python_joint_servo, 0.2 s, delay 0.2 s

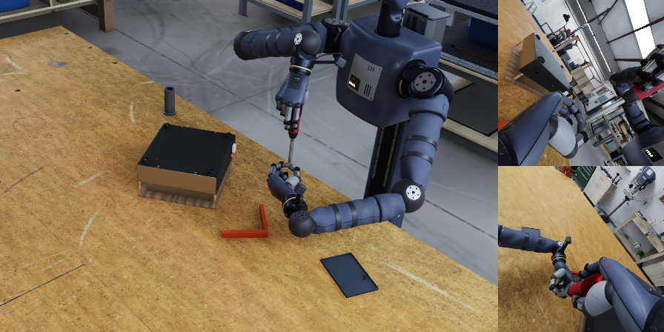R joints 92 6 -67 97 68 -93 51, 471 104 297, -7 -6 -100, 82 57 -9, 22, tips 15 29 124, 23 66 125, 6 66 124, -10 43 56, -22 42 51. L joints 42 31 -46 65 147 -89 -1, 467 100 156, -82 -55 17, -56 83 0, 0, tips 18 -40 107, 19 -51 108, 7 -45 63, -10 -43 56, -22 -42 51. Torso joints 623. Base. Camera 1475 1273 1152, -49 -67 -55, -83 56 6
right.servo_j([1.603, 0.113, -1.177, 1.701, 1.195, -1.630, 0.892])
right.gripper.move(0.022)
right.move_thumb(0.015, 0.029, 0.124)
right.move_index(0.023, 0.066, 0.125)
right.move_middle(0.006, 0.066, 0.124)
right.move_ring(-0.010, 0.043, 0.056)
right.move_little(-0.022, 0.042, 0.051)
left.servo_j([0.724, 0.544, -0.809, 1.134, 2.562, -1.558, -0.014])
left.gripper.move(0.000)
left.move_thumb(0.018, -0.040, 0.107)
left.move_index(0.019, -0.051, 0.108)
left.move_middle(0.007, -0.045, 0.063)
left.move_ring(-0.010, -0.043, 0.056)
left.move_little(-0.022, -0.042, 0.051)
torso.move(0.623)
base.move(0.000, 0.000, 0.000)

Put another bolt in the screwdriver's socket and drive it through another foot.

right.servo_j([1.641, 0.097, -1.219, 1.704, 1.180, -1.670, 1.066])
right.gripper.move(0.007)
right.move_thumb(0.017, 0.047, 0.118)
right.move_index(0.022, 0.058, 0.123)
right.move_middle(0.006, 0.059, 0.122)
right.move_ring(-0.010, 0.042, 0.056)
right.move_little(-0.021, 0.042, 0.051)
left.servo_j([0.722, 0.542, -0.809, 1.131, 2.559, -1.560, -0.018])
left.move_thumb(0.022, -0.060, 0.092)
left.move_index(0.023, -0.033, 0.094)
left.move_ring(-0.010, -0.044, 0.055)
left.move_little(-0.021, -0.042, 0.051)
torso.move(0.625)
